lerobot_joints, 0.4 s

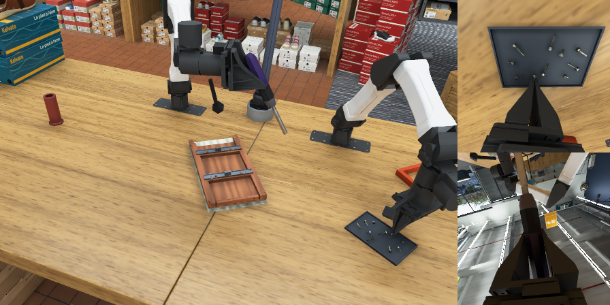R joints 32 15 93 -27 22 9, 382 87 316, -16 99 5, -99 -16 2, 28. L joints -31 33 84 63 89 106, 444 476 20, 0 -2 -100, -68 -73 1, 1. Camera 1211 289 725, -77 -26 -59, -34 94 3
{"right_j1.pos": 31.7, "right_j2.pos": 14.9, "right_j3.pos": 93.5, "right_j4.pos": -26.5, "right_j5.pos": 22.5, "right_j6.pos": 8.6, "right_grip.pos": 37, "left_j1.pos": -30.8, "left_j2.pos": 33.4, "left_j3.pos": 84.5, "left_j4.pos": 62.7, "left_j5.pos": 89.1, "left_j6.pos": 106.2, "left_grip.pos": 2}

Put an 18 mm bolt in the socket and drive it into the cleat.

{"right_j1.pos": 31.7, "right_j2.pos": 14.9, "right_j3.pos": 93.5, "right_j4.pos": -26.5, "right_j5.pos": 22.5, "right_j6.pos": 8.6, "right_grip.pos": 24, "left_j1.pos": -27.6, "left_j2.pos": 28.3, "left_j3.pos": 88.4, "left_j4.pos": 64.0, "left_j5.pos": 76.9, "left_j6.pos": 102.5, "left_grip.pos": 0}
